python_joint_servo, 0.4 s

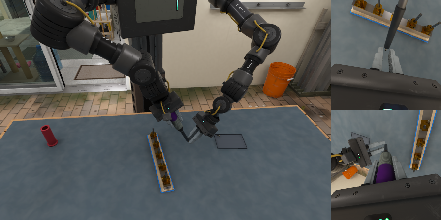R joints 91 22 -124 104 -32 -1 -15, 482 -68 238, 0 43 -90, 4 -90 -43, 31. L joints 67 18 -122 80 -14 5 -120, 480 15 97, 0 -63 -78, -100 0 0, 15. Torso joints 911. Camera 1005 -327 777, -71 29 -64, 37 93 1
right.servo_j([1.589, 0.388, -2.165, 1.809, -0.553, -0.025, -0.258])
right.gripper.move(0.031)
left.servo_j([1.176, 0.306, -2.135, 1.390, -0.238, 0.080, -2.098])
left.gripper.move(0.015)
torso.move(0.911)

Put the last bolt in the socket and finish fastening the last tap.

right.servo_j([1.623, 0.401, -2.133, 1.807, -0.634, 0.008, -0.060])
right.gripper.move(0.000)
left.servo_j([1.213, 0.373, -2.120, 1.454, -0.311, 0.086, -1.989])
